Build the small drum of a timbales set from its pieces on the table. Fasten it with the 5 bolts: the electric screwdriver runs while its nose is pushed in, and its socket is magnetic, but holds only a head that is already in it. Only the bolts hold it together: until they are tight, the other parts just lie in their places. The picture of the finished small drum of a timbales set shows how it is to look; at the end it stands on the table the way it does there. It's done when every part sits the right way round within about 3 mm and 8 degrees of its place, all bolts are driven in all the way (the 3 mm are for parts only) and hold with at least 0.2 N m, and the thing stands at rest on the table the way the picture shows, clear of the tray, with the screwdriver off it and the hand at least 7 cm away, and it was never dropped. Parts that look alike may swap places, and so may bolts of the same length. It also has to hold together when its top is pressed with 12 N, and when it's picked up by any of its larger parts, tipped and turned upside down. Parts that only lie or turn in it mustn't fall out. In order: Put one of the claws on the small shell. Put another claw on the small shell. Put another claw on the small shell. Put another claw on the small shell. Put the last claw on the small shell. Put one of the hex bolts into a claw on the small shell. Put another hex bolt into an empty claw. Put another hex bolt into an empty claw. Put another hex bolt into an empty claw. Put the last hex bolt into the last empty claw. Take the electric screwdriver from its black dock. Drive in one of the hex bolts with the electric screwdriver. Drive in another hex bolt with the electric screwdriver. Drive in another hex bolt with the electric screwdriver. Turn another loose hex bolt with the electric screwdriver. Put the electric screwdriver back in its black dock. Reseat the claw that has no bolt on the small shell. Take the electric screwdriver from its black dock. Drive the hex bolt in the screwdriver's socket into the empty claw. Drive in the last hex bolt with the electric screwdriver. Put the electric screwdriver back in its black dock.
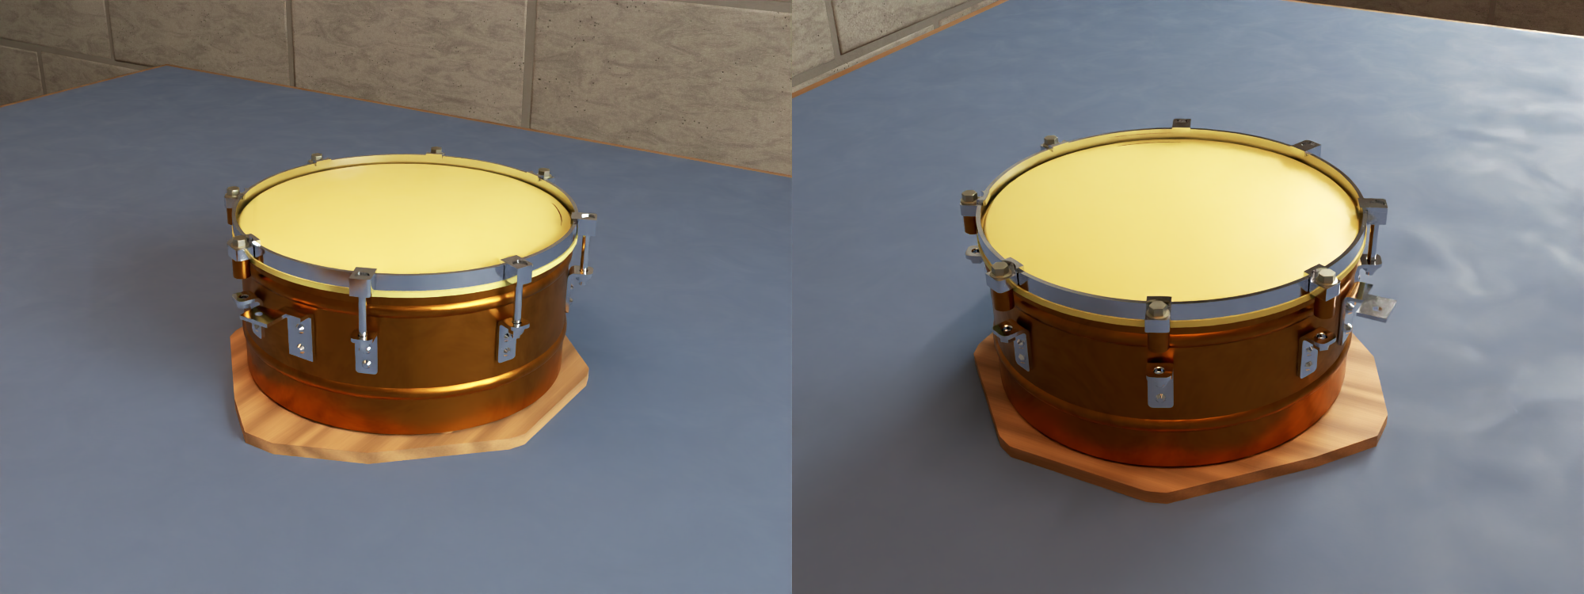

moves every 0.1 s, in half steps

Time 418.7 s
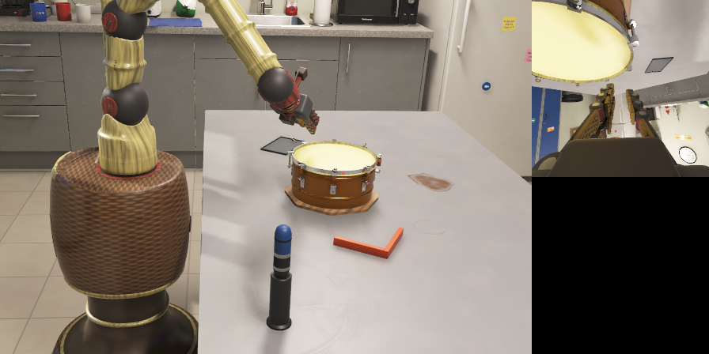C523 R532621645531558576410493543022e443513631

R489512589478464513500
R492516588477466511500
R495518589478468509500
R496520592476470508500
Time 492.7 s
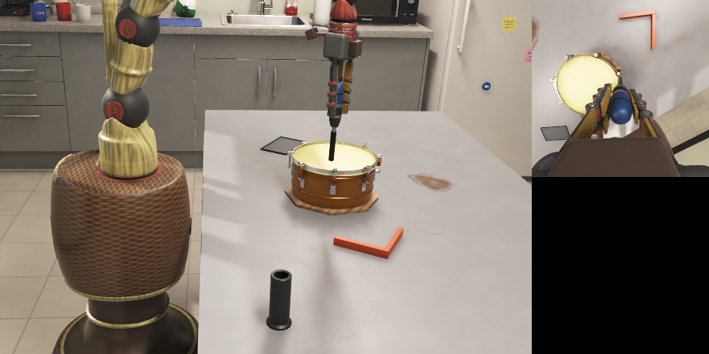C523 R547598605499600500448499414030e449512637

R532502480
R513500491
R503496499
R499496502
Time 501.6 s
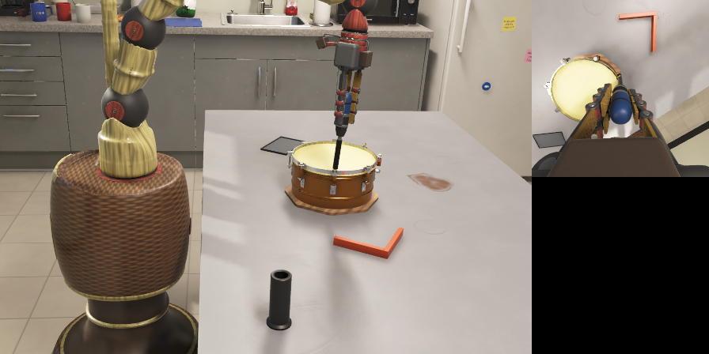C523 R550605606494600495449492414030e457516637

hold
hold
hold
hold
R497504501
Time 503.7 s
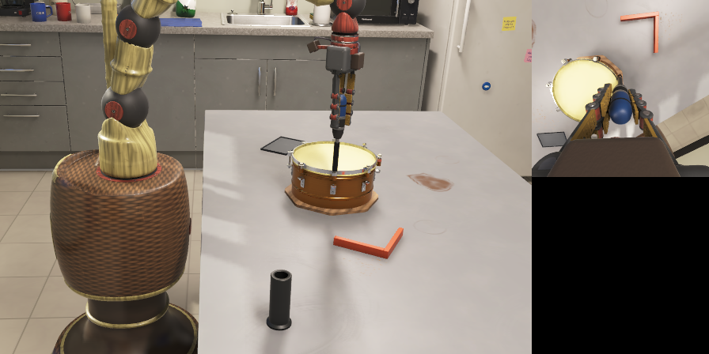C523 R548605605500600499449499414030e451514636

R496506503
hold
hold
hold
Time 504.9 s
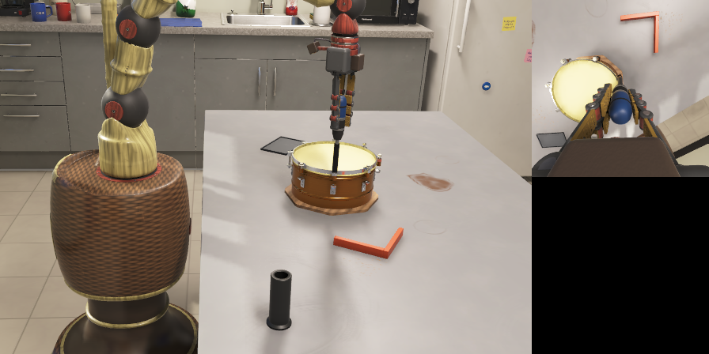C523 R548606605500600499449499414030e452514636

R495506502
hold
hold
R497504501
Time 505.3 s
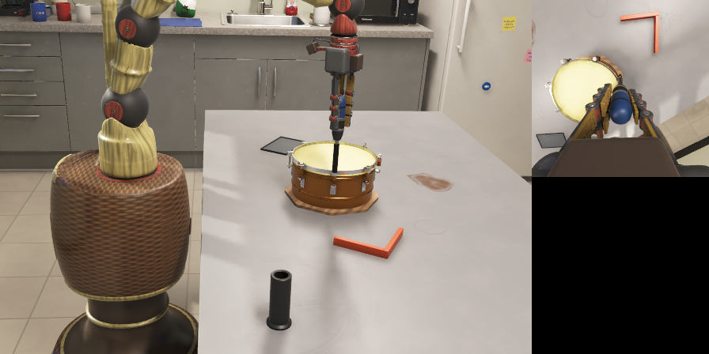C523 R547606605501600499449499414030e451514637

R497506501
R497506501
hold
hold
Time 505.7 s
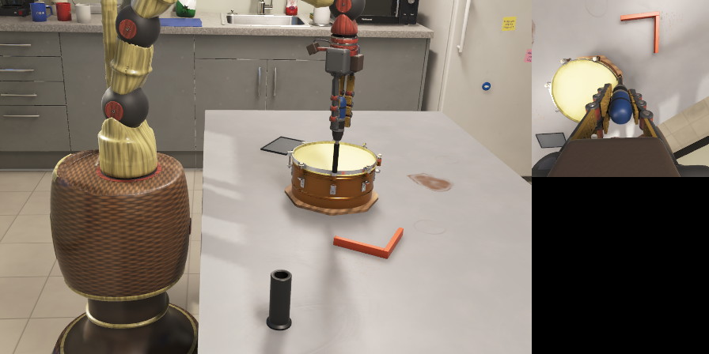C523 R547607605501600499449499414030e451514636

R497506501
hold
hold
hold
hold
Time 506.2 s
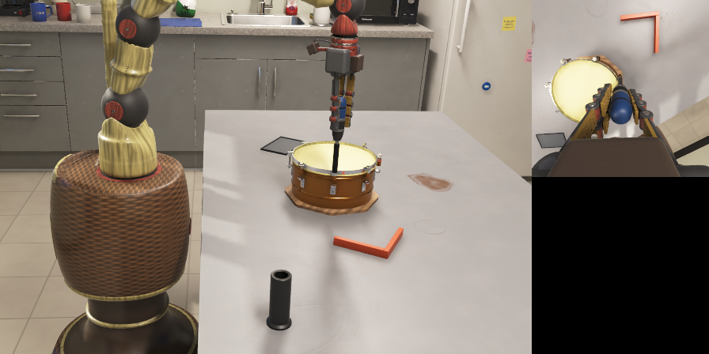C523 R547607605501600499449499414030e451514636

hold
R497506501
hold
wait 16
Re505514498
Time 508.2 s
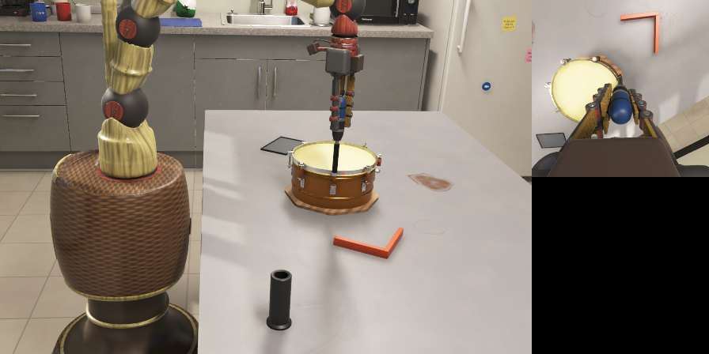C523 R547607605500600499449499414030e452514636

hold
R496502500
R496494500
R497494501
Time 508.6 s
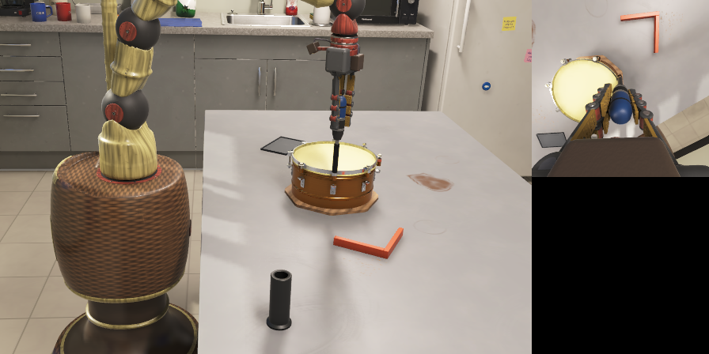C523 R547606605501600499449500414030e451515636

R497492501
R497488501
R497484501
hold
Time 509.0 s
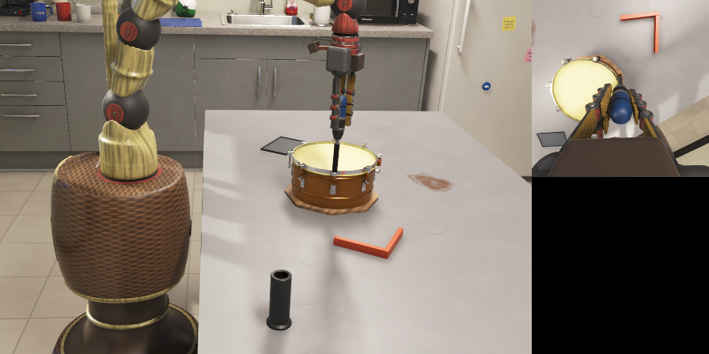C523 R548605605500600499449500414030e451515636

hold
hold
hold
hold
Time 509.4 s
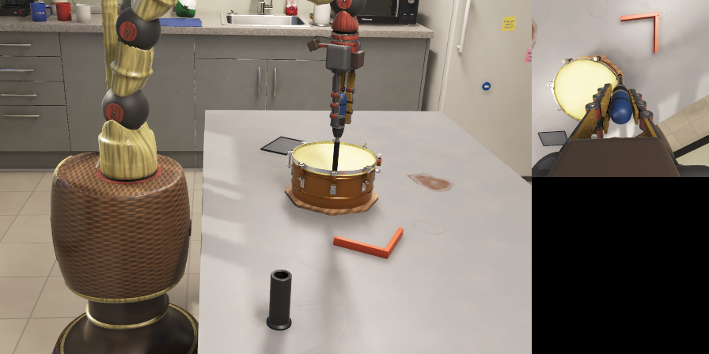C523 R548605605500600500449500414030e451515636

hold
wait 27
R503488504
R511474505
R533464510
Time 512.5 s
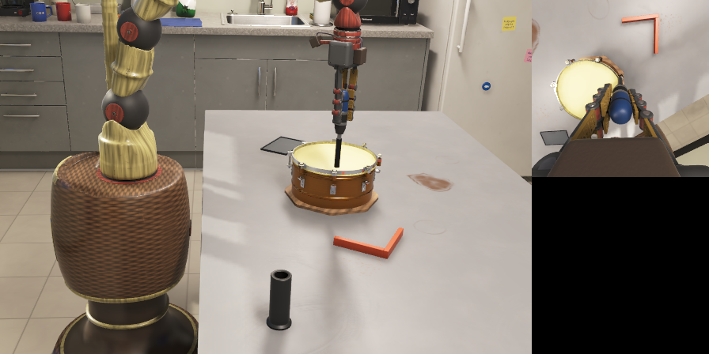C523 R550601605500600500449500414030e451515636

R564464514
R582472519
R583486522
R566496520
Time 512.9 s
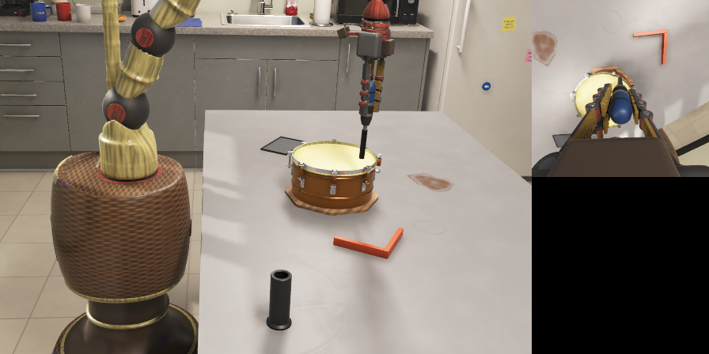C523 R567598609499600500449499414030e465522635

R545504514
R523504507
R507502504
R499496502
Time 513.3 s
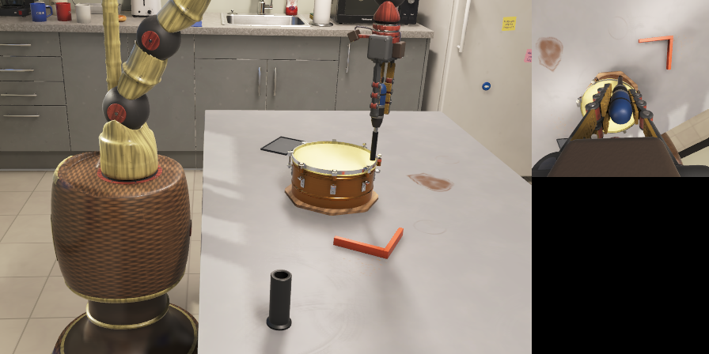C523 R572599610500600500449500414030e471525635

hold
hold
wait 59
R496496503
R494504504
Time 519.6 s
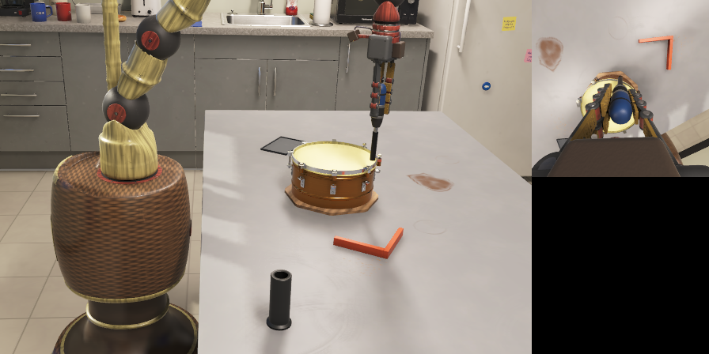C523 R572599610500600500449500414030e471525635

R488512505
R486512506
R487508507
hold
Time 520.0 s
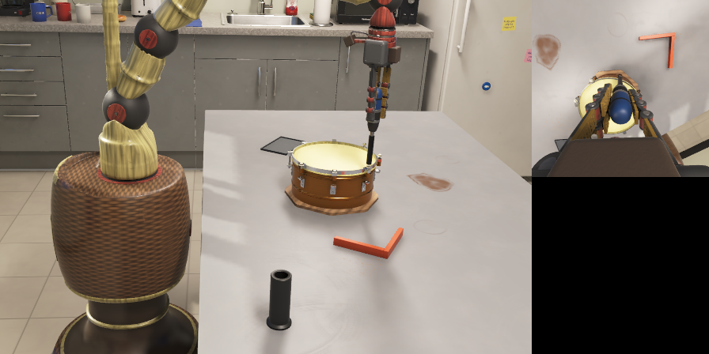C523 R570603611500600500449500414030e469524636

R496498503
hold
hold
hold
R497498501
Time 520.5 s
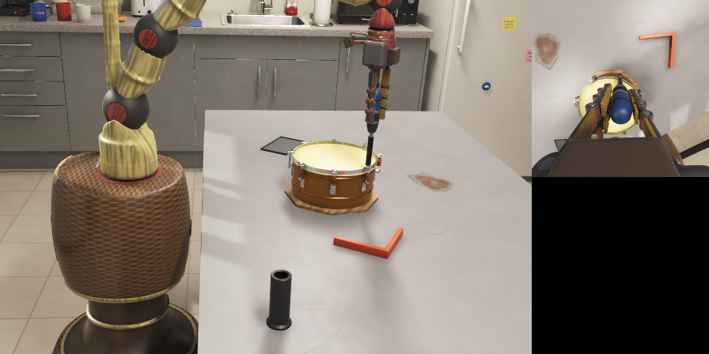C523 R570603612500600500449500414030e469524636

R498504499
R498510499
R497512501
hold
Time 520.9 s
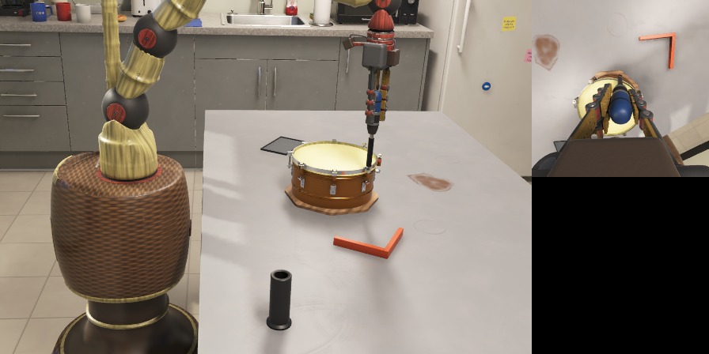C523 R570604611500600499449500414030e469524636

R496508503
hold
R496504503
R496506503
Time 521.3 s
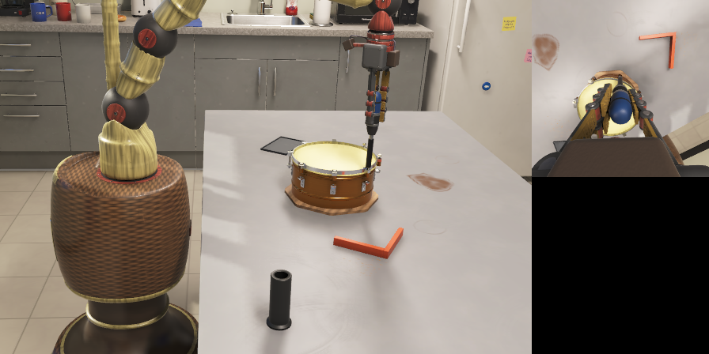C523 R570605611501600499449500414030e469524636

hold
hold
hold
hold
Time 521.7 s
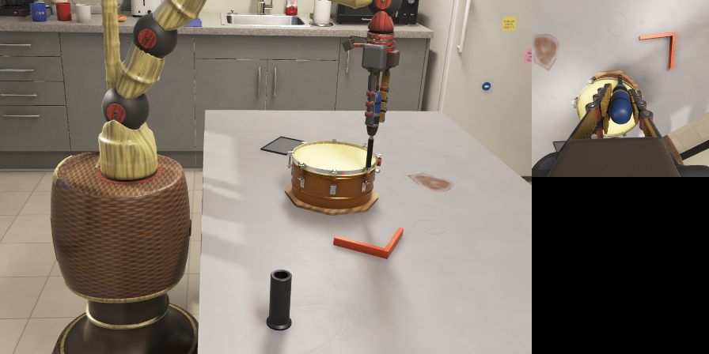C523 R570605611501600499449500414030e469524636

hold
hold
hold
R497506501
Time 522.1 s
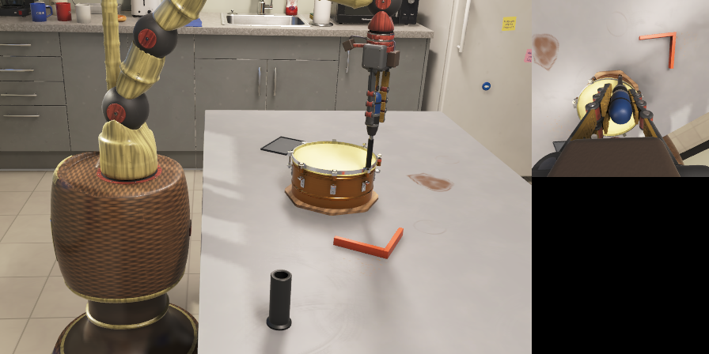C523 R570605611501600499449500414030e469524636

hold
hold
R496506503
hold
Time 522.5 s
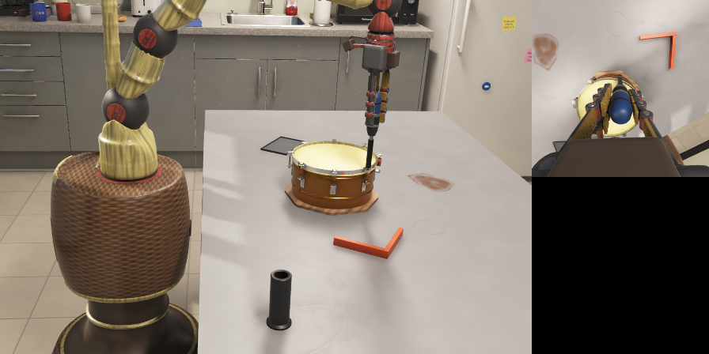C523 R570605611501600499449500414030e469524636

R496506503
R497506501
hold
R497506501
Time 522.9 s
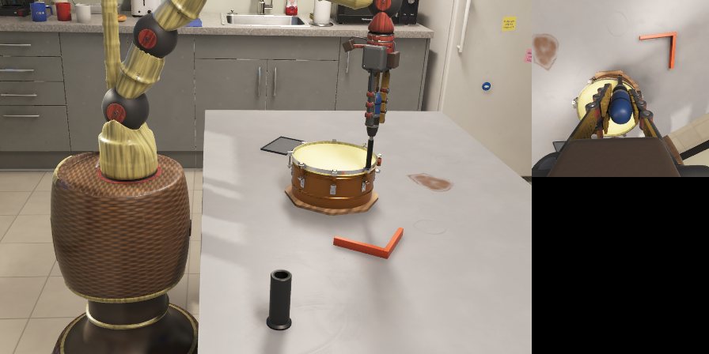C523 R570605611501600499449500414030e469525636

hold
R496506503500500500500
hold
R496506503
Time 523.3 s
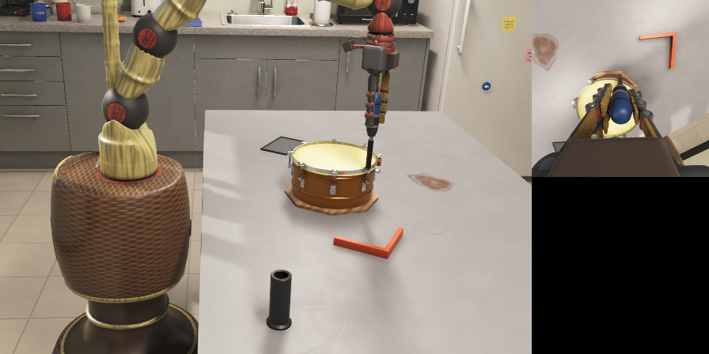C523 R570606611501600499449499414030e469524636

R497506501
hold
R497506501
hold
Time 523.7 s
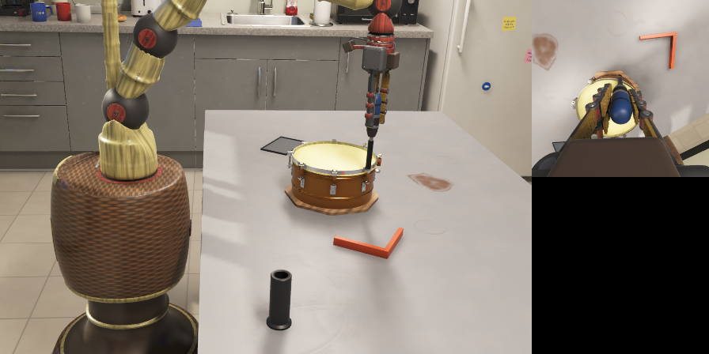C523 R570606611500600499449499414030e469525636

hold
R496506500
hold
R497506501
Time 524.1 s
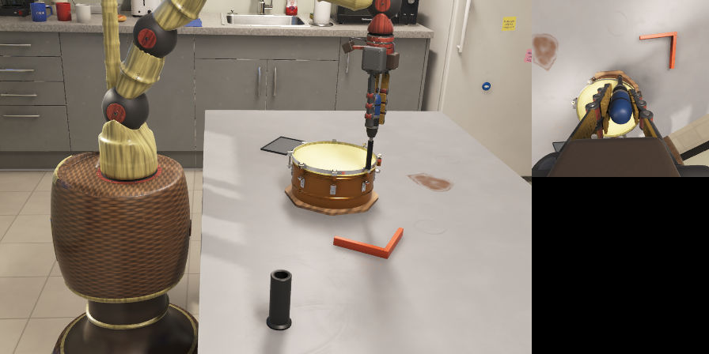C523 R570606611501600499449500414030e469524636

R496506503
hold
hold
R497506501
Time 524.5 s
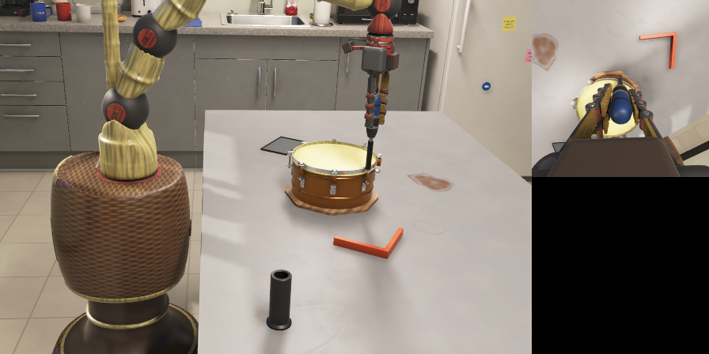C523 R570606611501600499449499414030e469524636

hold
hold
hold
R496506500
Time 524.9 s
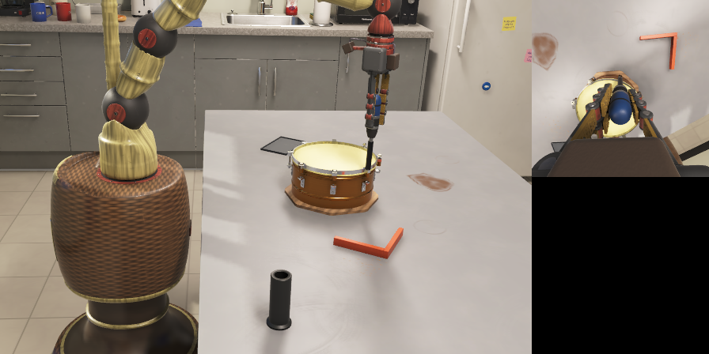C523 R570607611501600499449499414030e469525636

hold
hold
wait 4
R496508503
hold
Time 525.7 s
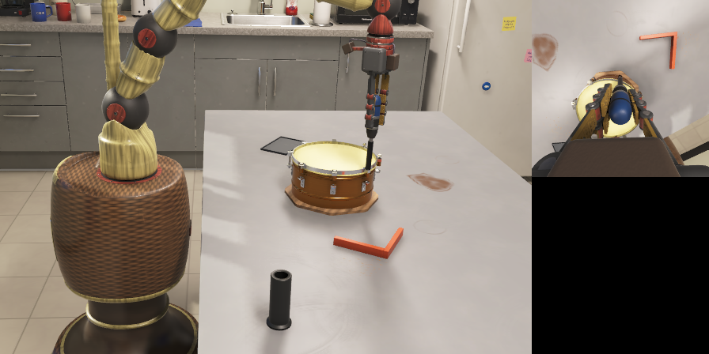C523 R570607611501600499449500414030e469525636

hold
R496504500
R496506500
hold
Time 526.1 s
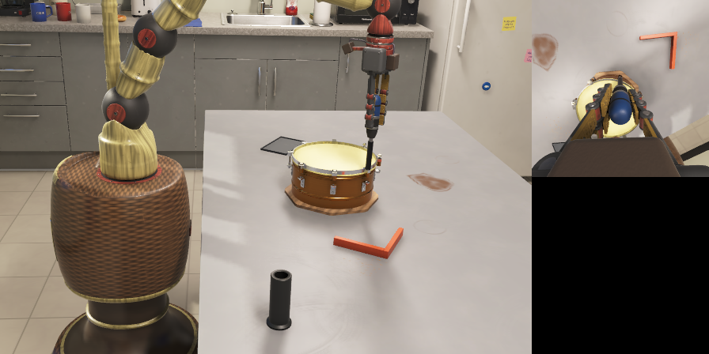C523 R570607611501600499449500414030e469524636

hold
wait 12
Re512516499
hold
R497504501
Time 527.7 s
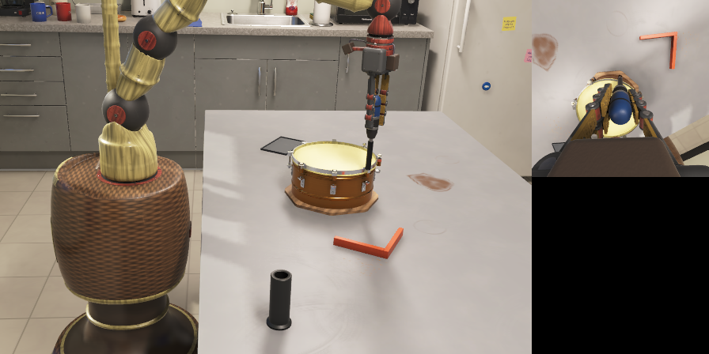C523 R570607611501600499449500414030e469526636

R497496501
R497496501
R496494503
R496490503
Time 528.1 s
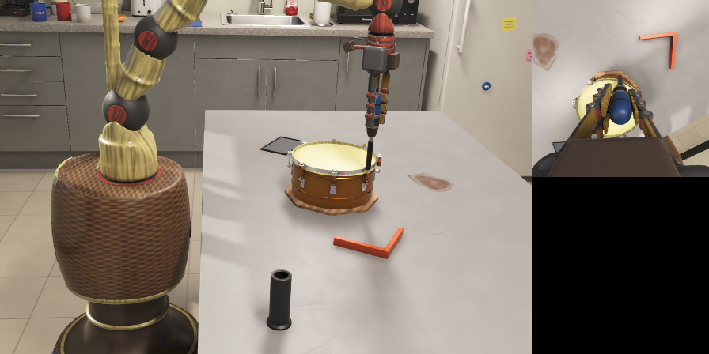C523 R570606611500600499449499414030e469526636

R495486502
R495484502
hold
hold
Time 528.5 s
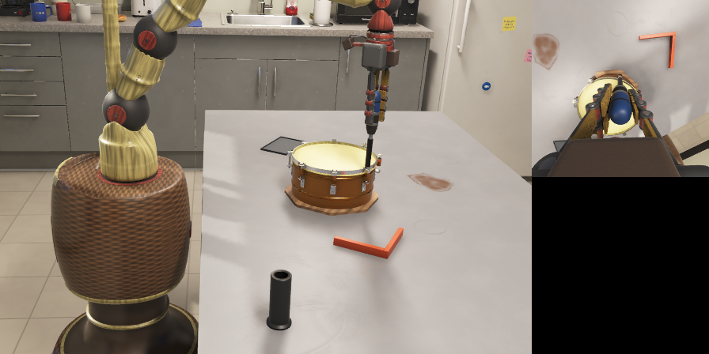C523 R569604611501600499449500414030e469525636

hold
hold
hold
hold
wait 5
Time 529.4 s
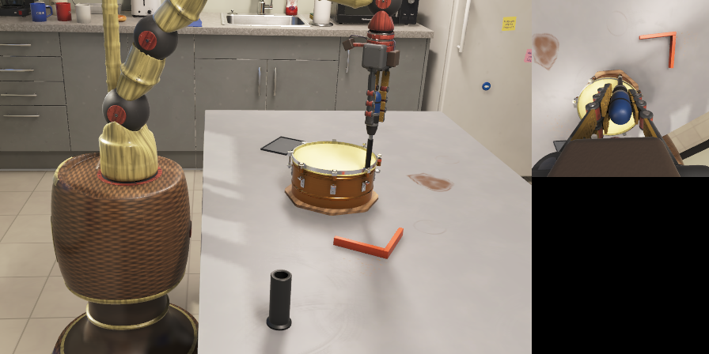C523 R570605611500600499449500414030e469525636

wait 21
R498490504
R504476511
R512466524
R532466547
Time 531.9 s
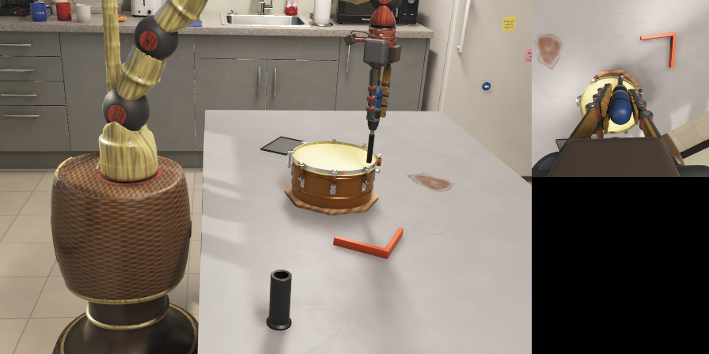C523 R571601614500600499449500414030e470525637

R545478565
R546490568
R539498556
R526500538
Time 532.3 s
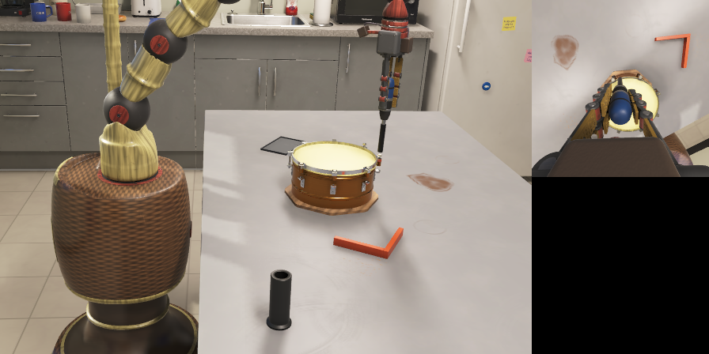C523 R581599627500600499449499414030e478531641

R512504524
R504502511
hold
hold
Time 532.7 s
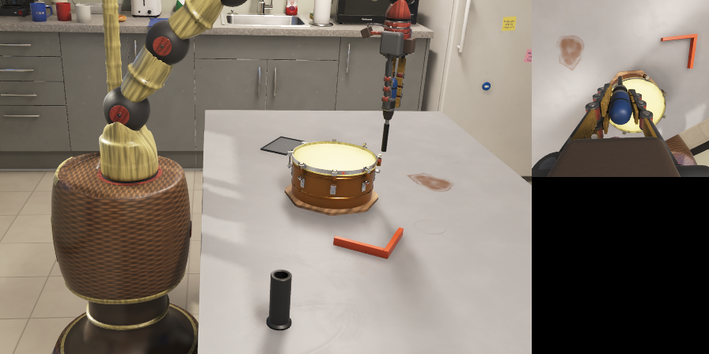C523 R583600630500600499449500414030e479532642

hold
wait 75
R495498502
R491504504
R487506507
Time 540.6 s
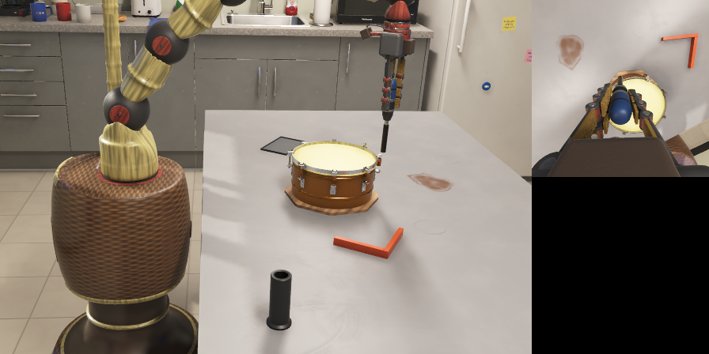C523 R582601631500600499449500414030e479531642

R489504508
R493502505
R496500503
R497496501
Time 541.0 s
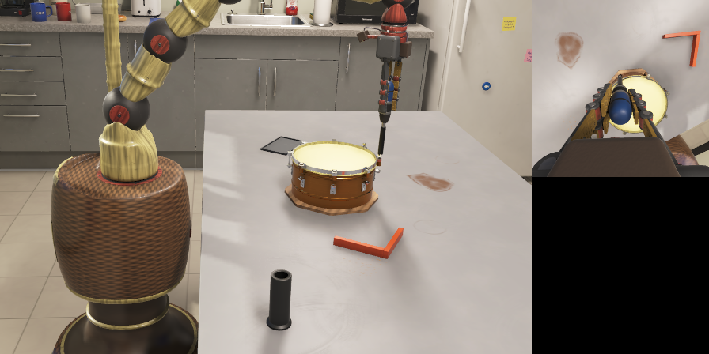C523 R581603632500600499449500414030e478530643

hold
hold
hold
R496502498
R496512498
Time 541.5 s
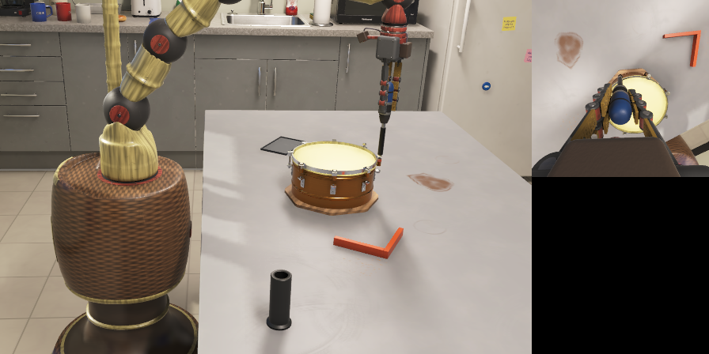C523 R581603632500600499449500414030e478530643

R496514498
R497514501
hold
hold
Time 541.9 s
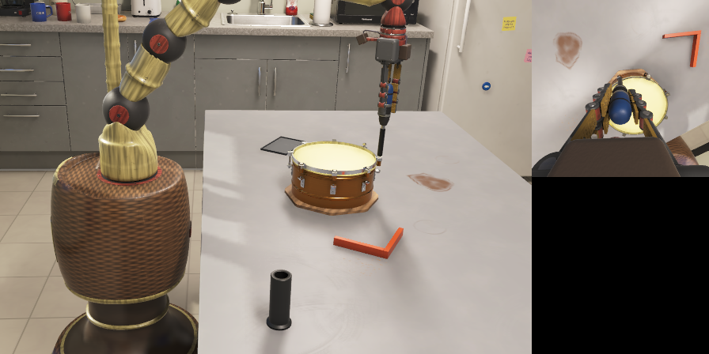C523 R581604631501600499449499414030e478530643

hold
R499508502
hold
hold
